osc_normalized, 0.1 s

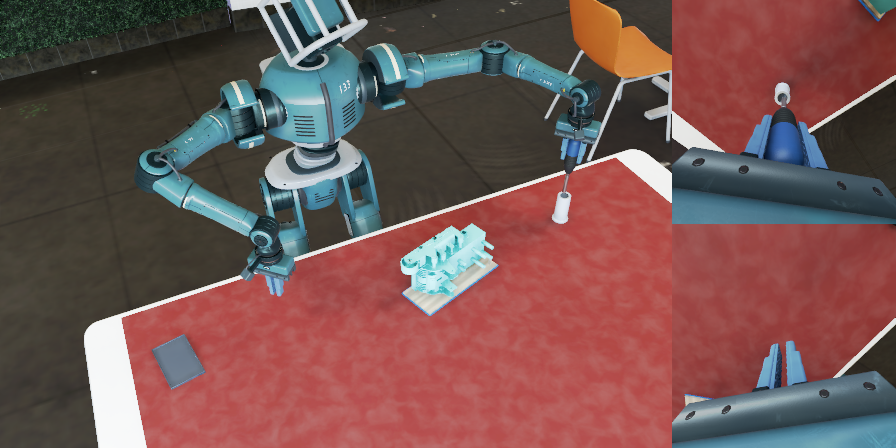R 410 -270 143, 0 0 -100, -70 -72 0, 9. L 369 645 241, -1 0 -100, -78 -63 1, 34. Base. Camera 1615 -470 1454, -71 22 -67, 36 93 -7

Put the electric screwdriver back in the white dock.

[0.000, 0.000, 0.000, 0.000, 0.000, 0.000, 0.83, -0.004, 0.001, -0.013, 0.000, 0.000, 0.000, 0.55, 0.000, 0.000, 0.000]
